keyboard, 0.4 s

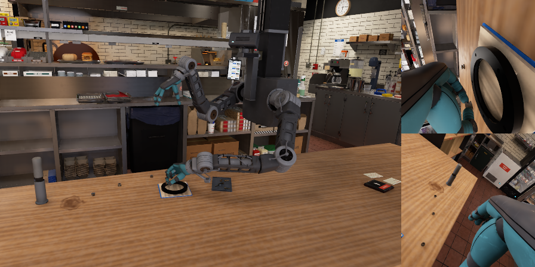R -155 250 1467, 0 100 0, -92 0 -38, 96, tips 15 -12 123, 21 106 124, 4 106 125, -13 107 122. L -142 582 1235, -78 56 -28, 32 -3 -95, 3, tips 17 -34 106, 18 -60 107, 6 -45 63, -10 -43 56. Base. Camera 623, 1 27 96, 100 -3 0

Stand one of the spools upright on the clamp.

L> a12 f5 s17 q2 j4 x3
